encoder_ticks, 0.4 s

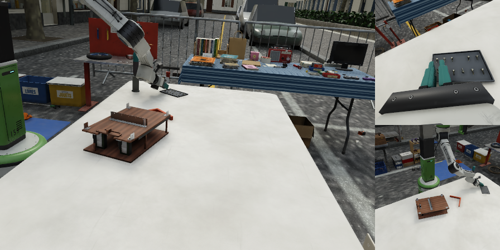R joints 13 58 -122 90 153 27 95, 711 396 798, 38 80 -47, 90 -43 0, 12. Torso joints 545. Base. Camera 1058 -1394 1266, -10 93 -36, 99 13 7
2194,2704,656,3069,3785,2359,3128,12,545,0,0,2048

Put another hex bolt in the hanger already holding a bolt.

2198,2715,655,3082,3798,2365,3124,12,545,0,0,2048
